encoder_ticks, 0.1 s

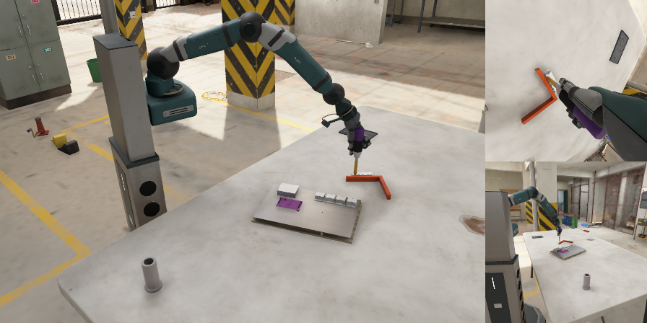R joints 38 63 72 7 -107, 613 -486 146, 13 -84 -53, 62 48 -62, 0, tips 71 93 78, 22 52 87, 5 43 74. Torso joints 716. Base. Camera -382 -1406 815, 41 78 -48, 87 -49 -4
2485,2765,2868,2130,833,0,71,93,78,22,52,87,5,43,74,716,0,0,2048

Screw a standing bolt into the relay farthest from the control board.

2486,2761,2875,2127,833,0,64,96,79,22,50,82,5,44,68,716,0,0,2048
